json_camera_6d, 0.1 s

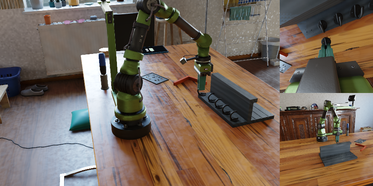R 287 -28 1376, 4 90 43, 12 43 -90, 6. Camera 1447, -4 -90 -44
{"arm": {"position": [0.287, -0.028, 1.376], "rotation": [0.992, -0.085, 0.095, 0.122, 0.425, -0.897], "gripper": 0.006}}

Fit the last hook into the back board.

{"arm": {"position": [0.302, -0.040, 1.416], "rotation": [0.973, -0.134, 0.186, 0.226, 0.422, -0.878], "gripper": 0.000}}
